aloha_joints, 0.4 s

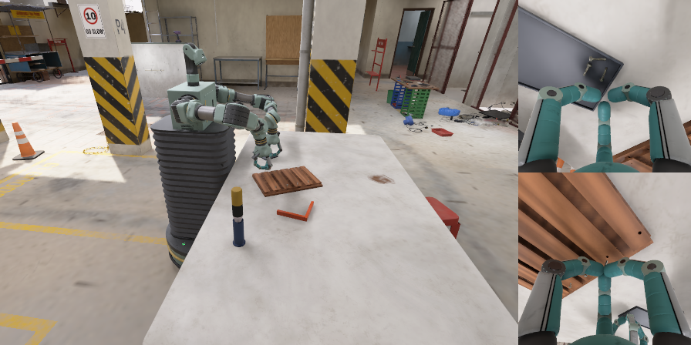R joints 101 37 -122 123 -126 71 118, 436 -156 47, 15 6 -99, -66 75 -5, 1, tips 0 -10 132, 6 4 131, -7 4 131. L joints 76 26 -91 107 -137 105 59, 445 78 17, 0 -1 -100, 99 17 0, 11, tips 0 13 132, 12 -7 133, -12 -7 133. Torso joints 298. Base. Camera 585 -1430 702, -13 88 -47, 99 14 0
[1.327, 0.453, -1.593, 1.869, -2.395, 1.824, 1.022, 0.08, 0.000, 0.013, 0.132, 0.012, -0.007, 0.133, -0.012, -0.007, 0.133, 1.763, 0.645, -2.124, 2.146, -2.195, 1.231, 2.066, 0.00, 0.000, -0.010, 0.132, 0.006, 0.004, 0.131, -0.007, 0.004, 0.131, 0.298, 0.000, 0.000, 0.000]

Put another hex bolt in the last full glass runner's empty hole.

[1.327, 0.453, -1.593, 1.868, -2.395, 1.824, 1.022, 0.08, 0.000, 0.013, 0.132, 0.012, -0.007, 0.133, -0.012, -0.007, 0.133, 1.753, 0.672, -2.121, 2.193, -2.292, 1.217, 2.132, 0.00, 0.000, -0.007, 0.131, 0.003, 0.001, 0.128, -0.007, 0.003, 0.131, 0.298, 0.000, 0.000, 0.000]
